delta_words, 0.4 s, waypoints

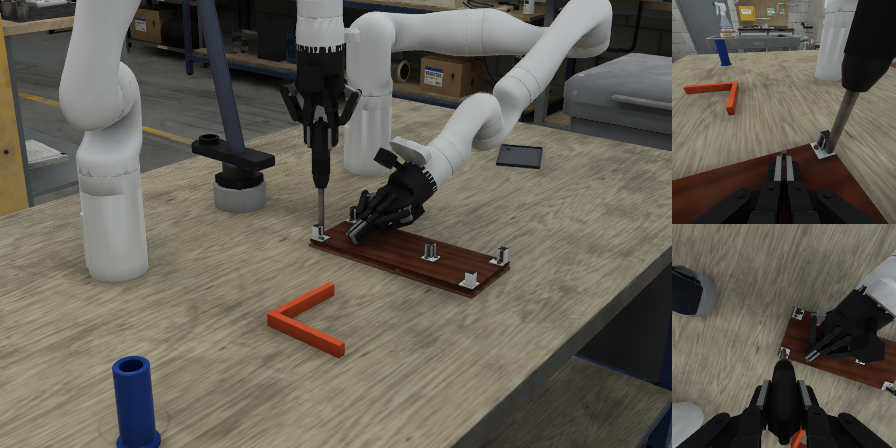R -21 374 1287, 1 100 1, 95 -1 -31, 28. L 46 535 1265, -72 47 -52, -59 0 81, 2. Camera 571, 0 38 92, 100 -1 0

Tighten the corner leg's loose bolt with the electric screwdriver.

R right 2 away 2 tipaway 0 close 28 L down 2 tipaway 0 close 2
